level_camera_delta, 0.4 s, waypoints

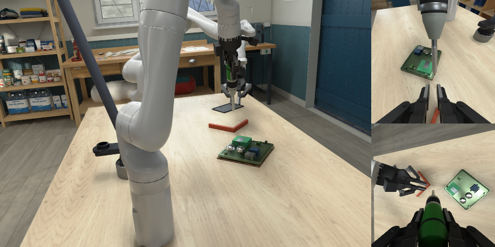R 150 210 1080, 9 92 38, 17 36 -92, 37. L 179 354 1200, -16 71 -68, -97 1 23, 14. Camera 1265, -2 34 94, 100 7 0

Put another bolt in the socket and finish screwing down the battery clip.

R506531472472500505492 L528519430502515500494
